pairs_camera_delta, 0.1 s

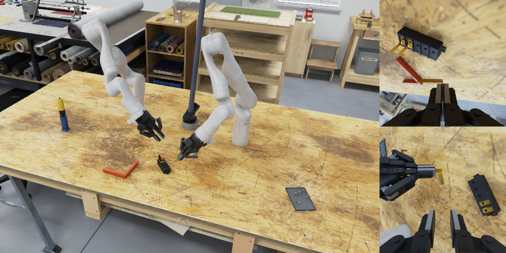R -152 46 1596, 62 75 23, -77 53 36, 19. L -40 144 1578, -64 67 39, 52 74 -42, 1. Camera 1078, 3 -85 -53

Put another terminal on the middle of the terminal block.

R: position x=+35 y=+16 z=-5 rotation rx=-2.1 ry=-1.7 rz=-0.2 | L: position x=+6 y=-12 z=+7 rotation rx=+12.7 ry=-15.0 rz=-1.6 grip=-1
